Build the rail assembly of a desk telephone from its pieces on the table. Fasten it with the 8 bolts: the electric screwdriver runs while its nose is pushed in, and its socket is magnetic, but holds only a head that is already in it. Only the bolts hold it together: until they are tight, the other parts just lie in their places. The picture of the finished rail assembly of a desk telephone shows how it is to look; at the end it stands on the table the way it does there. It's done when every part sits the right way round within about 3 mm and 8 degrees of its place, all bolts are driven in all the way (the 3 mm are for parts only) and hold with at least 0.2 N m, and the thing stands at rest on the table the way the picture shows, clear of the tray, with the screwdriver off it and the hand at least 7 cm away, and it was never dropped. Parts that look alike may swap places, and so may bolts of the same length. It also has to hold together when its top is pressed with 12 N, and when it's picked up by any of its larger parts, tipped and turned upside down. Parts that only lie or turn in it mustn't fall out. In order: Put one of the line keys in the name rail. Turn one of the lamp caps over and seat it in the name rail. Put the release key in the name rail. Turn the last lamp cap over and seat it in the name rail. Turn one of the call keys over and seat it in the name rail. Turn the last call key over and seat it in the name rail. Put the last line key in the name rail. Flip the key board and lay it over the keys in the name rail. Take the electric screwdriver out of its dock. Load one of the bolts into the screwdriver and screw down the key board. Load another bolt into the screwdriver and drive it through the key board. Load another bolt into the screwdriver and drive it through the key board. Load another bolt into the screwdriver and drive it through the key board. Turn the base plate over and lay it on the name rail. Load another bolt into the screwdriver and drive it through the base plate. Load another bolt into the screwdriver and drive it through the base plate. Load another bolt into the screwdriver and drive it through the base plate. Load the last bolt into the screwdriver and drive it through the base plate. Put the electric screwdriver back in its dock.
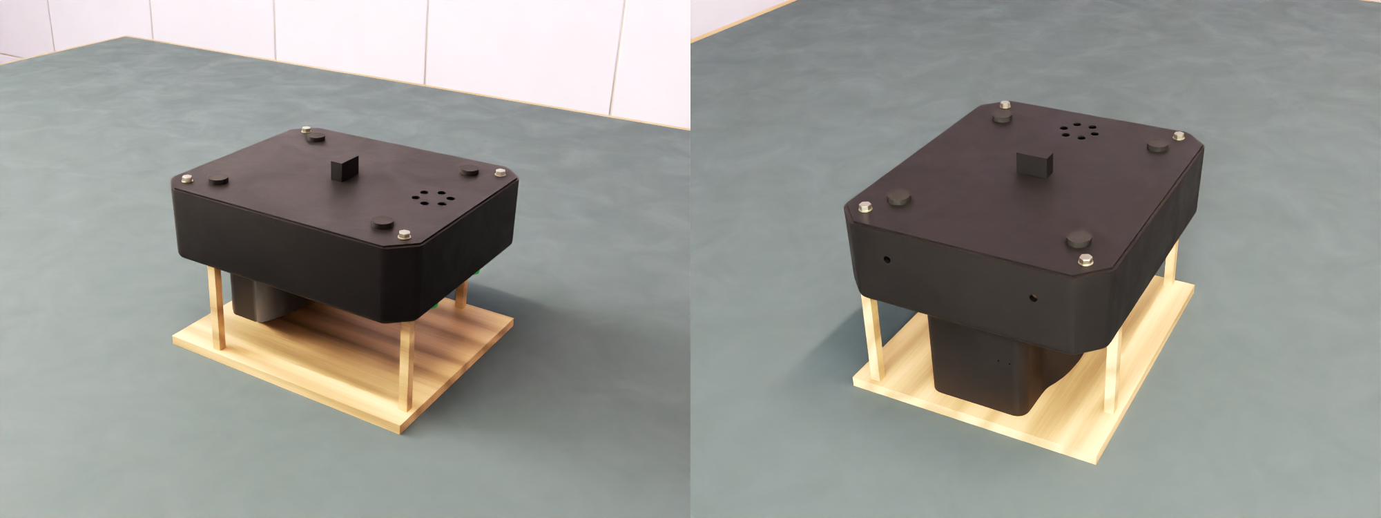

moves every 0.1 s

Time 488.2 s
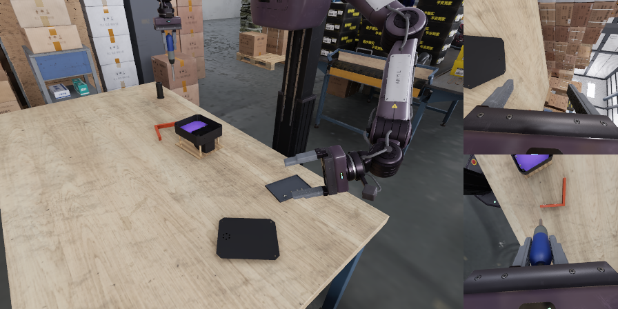C534 R430564563500600500409500458030e453481632 L535599377405531503469405501096e612525440

hold
hold
hold
R501500502 L501500501
R501504501e499504498 L501504501
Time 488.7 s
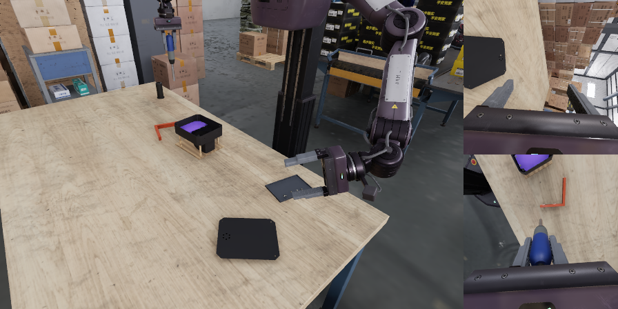C534 R430564563500600500409500458030e453481632 L536600376405531503469405501096e612525440

R501510501e498511497 L500510502
R501515501e498517498 L500516502e497518499
R501521501e499521498 L500521501e498523499
R501526501e499526498 L500526501e499529499
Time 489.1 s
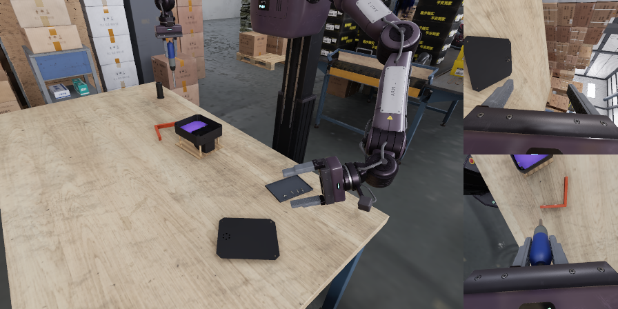C534 R430573563500600501409500458030e452489632 L535609377405531503469405501096e612533440

R500529501e499529498 L501528501e499531498
R500531501e500532498 L501531502e500533497
R501532502e500533498 L501533501e501535496
R501531502e501532498 L500531501e504536495
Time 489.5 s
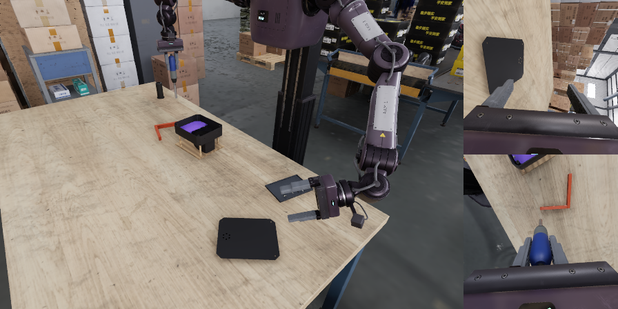C534 R430588563500600501409500458030e452503632 L536623377405531503469405501096e610546441

R501529501e501530497 L500530499e506536494
R500525501e501527497 L500529498e508535493
R500521501e501523497 L501526496e509533493
R501516501e501518497 L501521495e510528492
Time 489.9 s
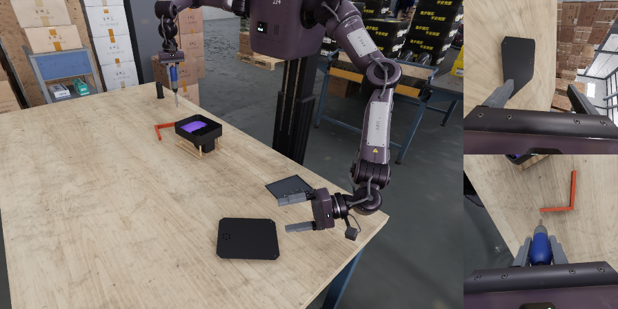C534 R430599564500600500409500458030e452515632 L535634378405530503470405501096e609557442

R501510500e501512497 L501514495e510521492
R501504500 L501507496e509514493
Re501500497 Le507507494
hold
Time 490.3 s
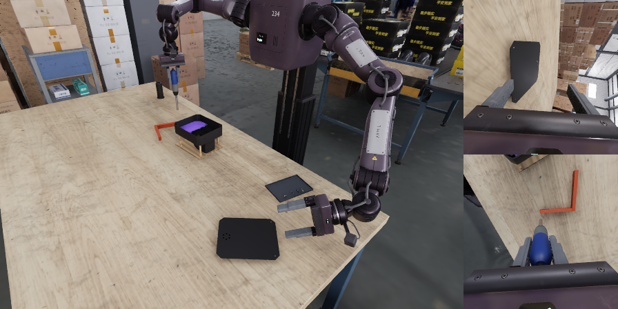C534 R430602563500600500409500458030e452520632 L535637377405532503469405501096e612562440

hold
hold
hold
hold
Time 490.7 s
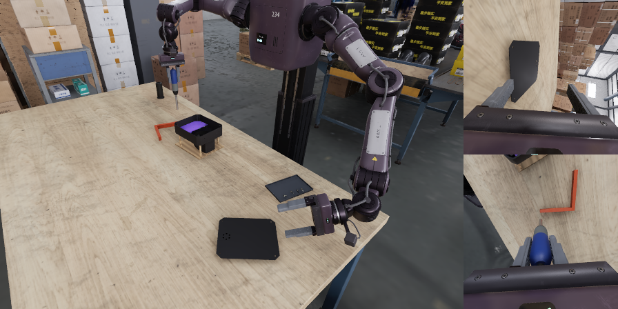C534 R430601563500600501409500458030e453519632 L535637377405531503469405501096e612562440

hold
hold
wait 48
L499500501
L498503501
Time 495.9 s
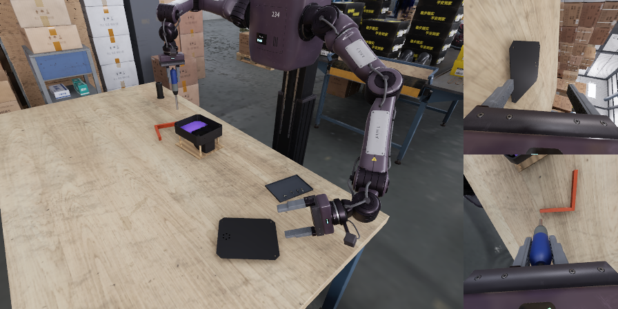C534 R430601563500600500409500458030e452519632 L535637377405531503469405501096e612563440

L496506502
L494507502
L495507501
L495506501
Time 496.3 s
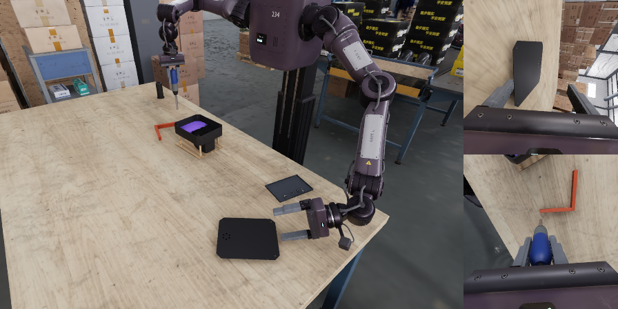C534 R430601563500600501409500458030e452519632 L533641377405531503469405501096e608566440

L497505501
L499503501
L500501501
hold
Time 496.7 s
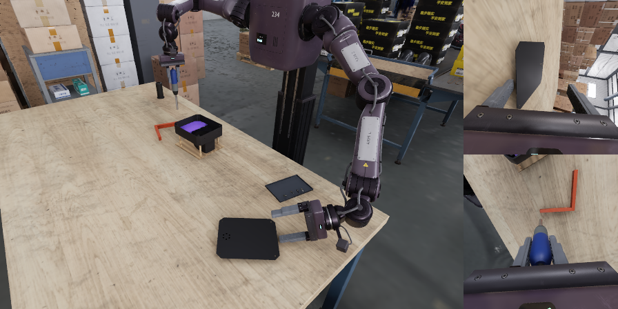C534 R430601563500600501409500458030e452519632 L532643377405531503469405501096e606567440

L500500501501500500500
hold
L500499501500500500500
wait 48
L499499501
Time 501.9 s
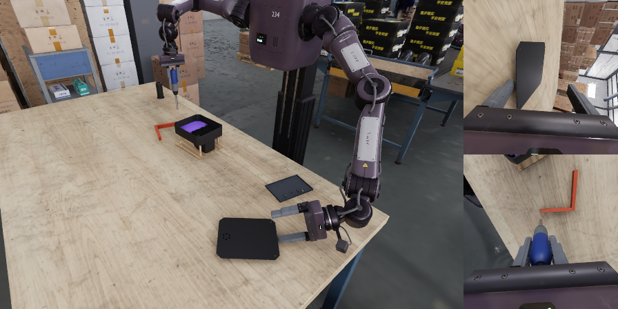C534 R430601563500600500409500458030e452519632 L532643377405531503469405501096e606568440

L498499501
L496499501
L495499501
L495499502
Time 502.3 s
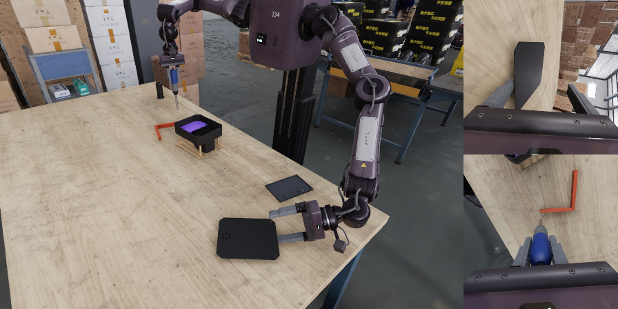C534 R430601563500600500409500458030e452519632 L530643377405531503469405501096e605568440

L495499502
L495498502
L494498502
L494498501
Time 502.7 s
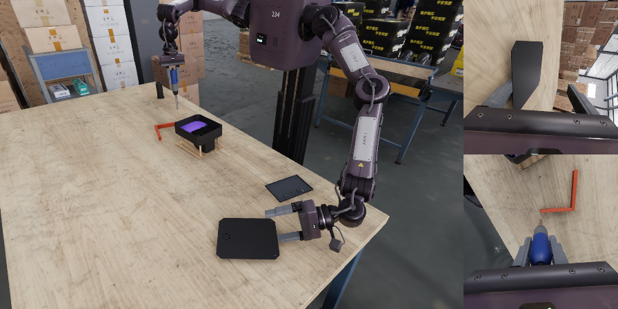C534 R430601563500600501409500458030e452519632 L527643377405531503469405501096e604568440

L494498501
L496498501
L498499501
hold
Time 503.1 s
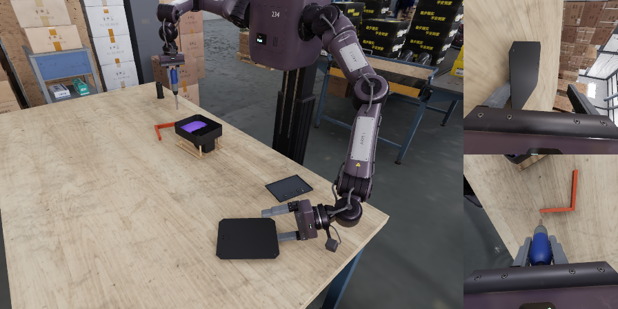C534 R430601563500600500409500458030e453519632 L525642377405531503469405501096e603568440

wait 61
L501499501500500500489
hold
L501499501499500500477
L501499501499500499500
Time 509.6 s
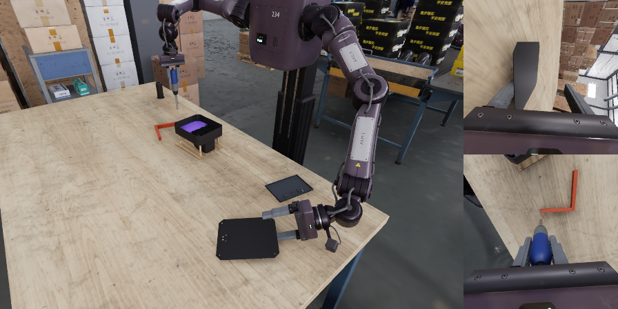C534 R430601563500600500409500458030e453519632 L525642377405531503469405501078e603568440

L501498501500500499483
hold
L501498502500500499488
hold
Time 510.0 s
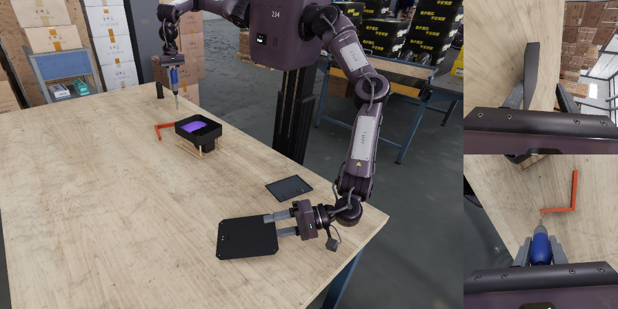C534 R430601563500600501409500458030e452519632 L526642377406533503467406501049e604566439

L501499501500500499488
hold
L500499501500500499489
hold
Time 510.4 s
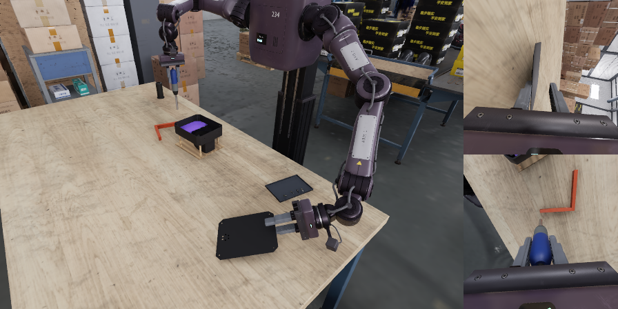C534 R430601563500600500409500458030e453519632 L526643377406534503466406501026e604566439

L501498501499500500490
L502498501499500499500
L502499501500499499493
hold
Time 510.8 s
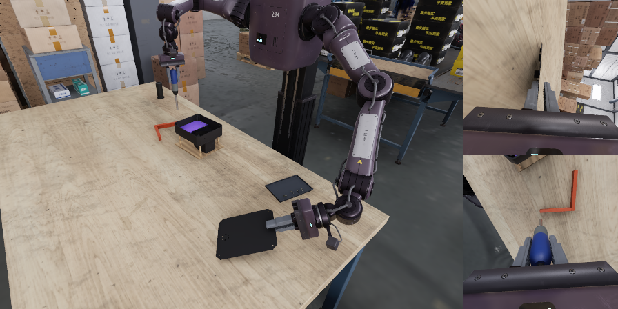C534 R430601563500600501409500458030e453519632 L526642377406535502465406501008e605565439

L501499501500500499500
L500498501500500499492
hold
hold
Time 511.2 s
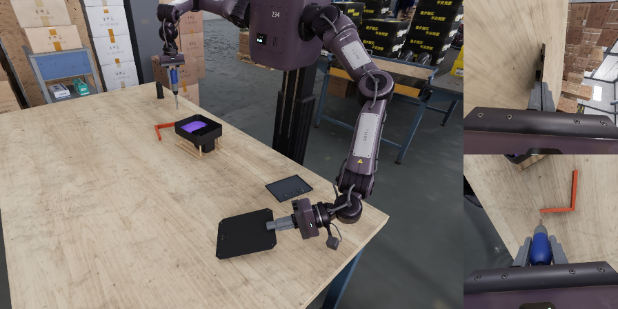C534 R430601563500600501409500458030e453519632 L526643377407536502464407501001e606564438

hold
L501498501
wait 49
R501498502
R501494502e499494498 L501494501
R500488501e498487497 L501488501e496492500
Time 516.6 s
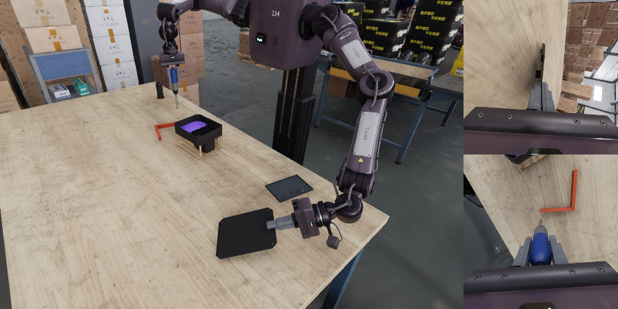C534 R430600563500600501409500458030e453518632 L526641377407537502463407501000e606563438

R500482501e498481497 L501481501e496485500
R501477501e498476497 L500476502e497480500
R501473501e498472497 L500471502e497476500
R501470502e498468497 L501468502500500501500e496473501
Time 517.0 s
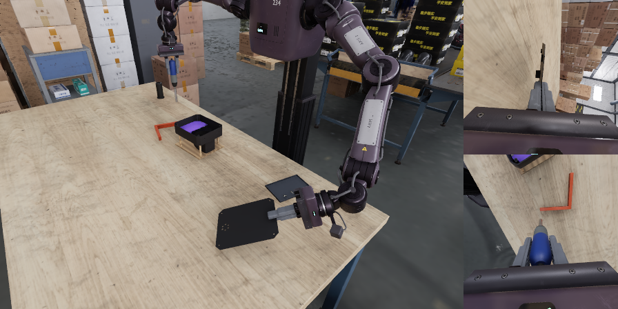C534 R430589563500600501409500458030e453508632 L526630377407537502463407501000e606554438

R501467502e498466498 L501465501e496471502
R501465501e497465497 L500465501e496469504
R501466501e496464497 L500465501e495469506
R500468501e495466498 L501467501499500501500e494470508
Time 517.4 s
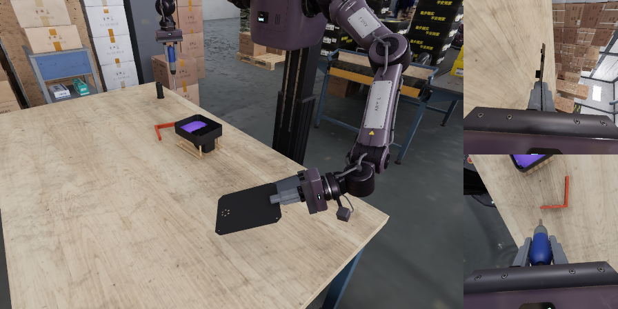C534 R430574563500600501409500458030e454494632 L526615376407536502464407501000e606539436

R500471502e495469498 L500470502e494473510
R501475502e494473499 L500474502e494476511
R501481502e493478499 L501480502e494481512
R501487502e493484499 L501486502e494488512
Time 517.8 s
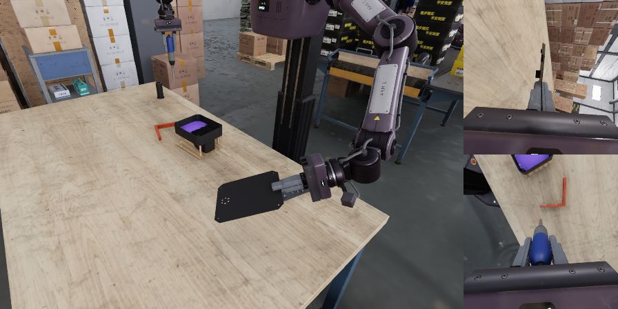C534 R430565563500600501409500458030e454483632 L526606377407536502464407502000e606529436

R501493502 L500492502e494494511
Re495496498 Le495499509
hold
hold
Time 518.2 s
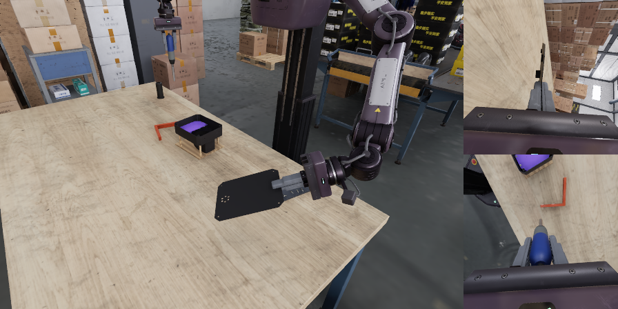C534 R430564563500600501409500458030e453481632 L526605377407536502464407501000e605527439

hold
hold
L501497501
hold
hold
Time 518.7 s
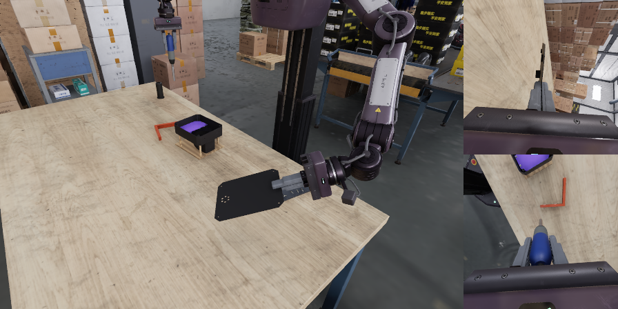C534 R430564563500600500409500458030e453481632 L526605377407536502464407501000e606527438

hold
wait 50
L500498502501500501500
L499498505503500501500
L497497510506499500500
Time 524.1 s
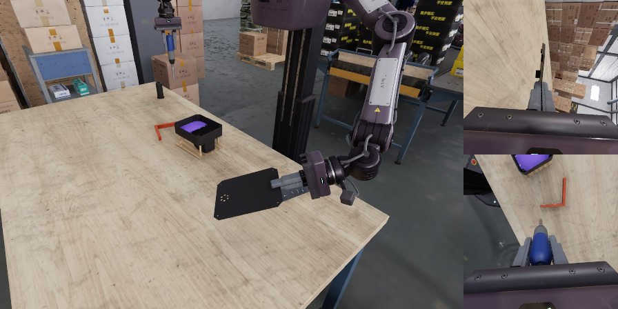C534 R430564563500600501409500458030e453481632 L525605378407536503464407498000e606527438

L493496520513498499500
L488494530521497499500
L485494537527497498500
L484495541530496497500
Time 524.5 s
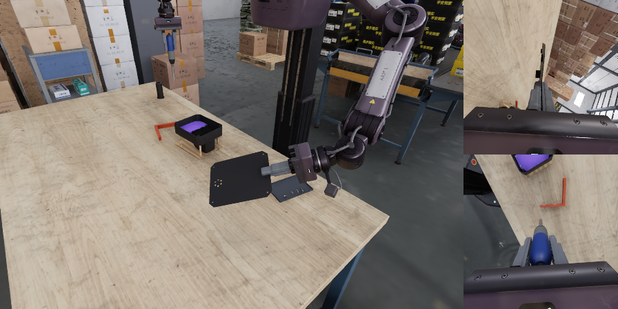C534 R430564563500600501409500458030e453481632 L520603391408537511462415465000e611523438

L482493544532495496500
L482493547533496495500
L483493548534496494500
L483494549534495492500
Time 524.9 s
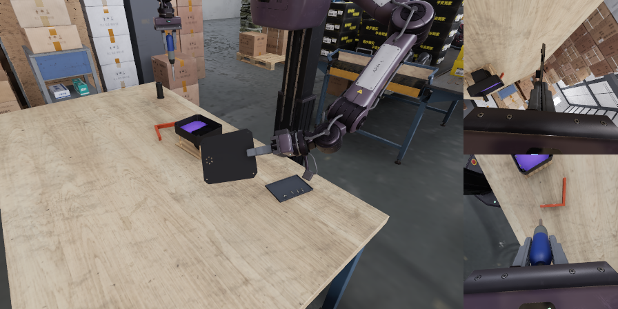C534 R430564563500600500409500458030e453481632 L511601412410537523459448425000e615521439

L483494549533495491500
L483493548533496491500
L484493546532496490500
L484494545531496489500
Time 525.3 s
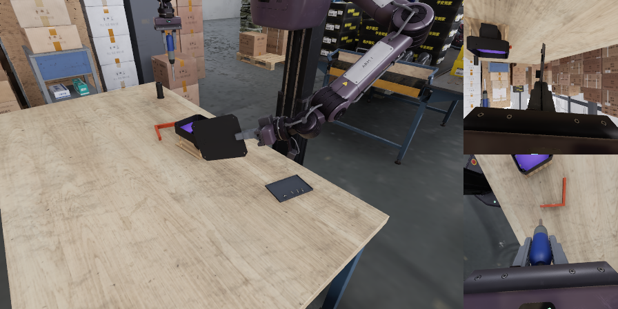C534 R430564564500600500409500458030e453481632 L503599432414537535462498408000e616522441

L484494546531496489500
L485494548531496487500
L484497549531496486500
L484501548531495485500
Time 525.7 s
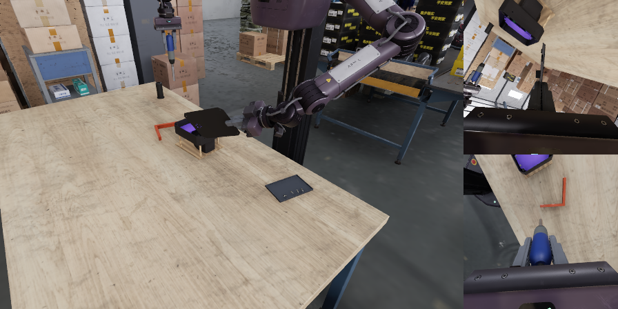C534 R430564564500600500409500458030e453481632 L495598453419535546473548417000e614528442

L483505548531495483500
L482509548530496482500
L482512547530496482500e475525509
L482514547529496482500
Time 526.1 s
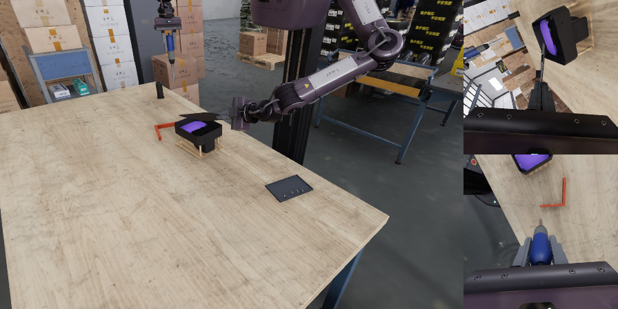C534 R430564564500600500409500458030e453481632 L487603474425533557498585447000e606538447

L485514543525497482500
L487512537522498484500
L491511527517498488500
L495510520511499492500
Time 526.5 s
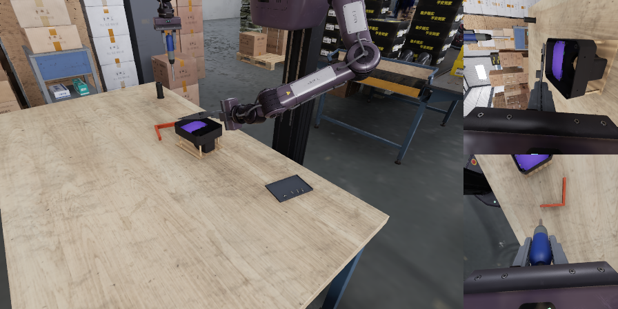C534 R430564564500600500409500458030e453481632 L481609489430532564520595475000e596547452

L498507511506499496500
L500504503
L502502500501500500500
hold
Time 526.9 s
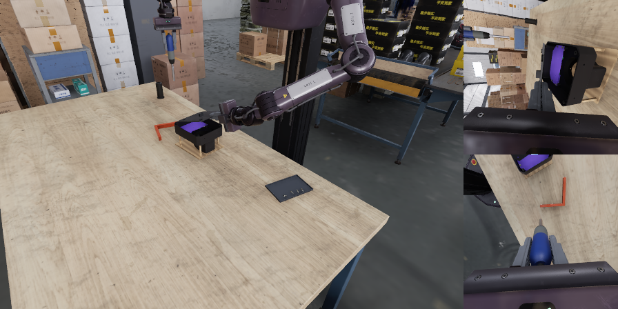C534 R430564564500600500409500458030e453481632 L480612491431531565523595479000e594549454

hold
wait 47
L502500500501500501500
L502502499502500502500
L502505499503500503500
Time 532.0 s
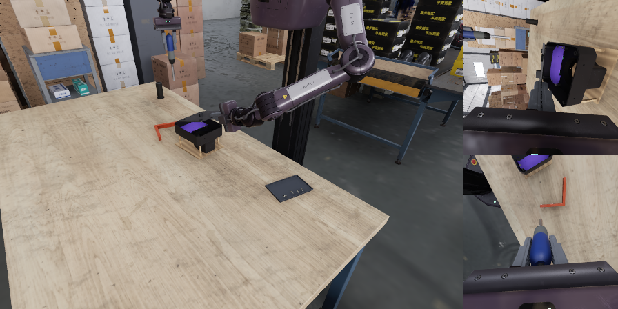C534 R430564564500600500409500458030e453481632 L480612491431530565522595480000e594550454

L503508499504500504500
L503511499505501506500
L502513500505501506500
L502513499505500506500
